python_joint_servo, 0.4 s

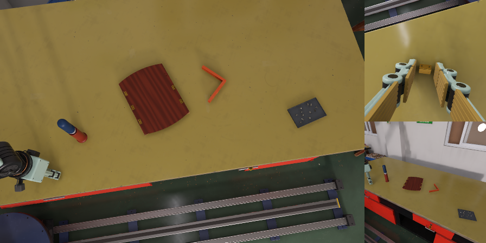R joints 58 34 131 0 16 -35, 333 -481 27, 0 0 -100, 39 92 0, 36. Torso joints 25. Base. Camera 102 -1008 1235, 29 -4 -95, -15 -99 -1
arm.servo_j([1.010, 0.594, 2.278, 0.004, 0.271, -0.609])
arm.gripper.move(0.036)
torso.move(0.025)
base.move(0.000, 0.000, 0.000)

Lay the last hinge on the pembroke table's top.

arm.servo_j([1.010, 0.596, 2.280, 0.004, 0.267, -0.617])
arm.gripper.move(0.000)
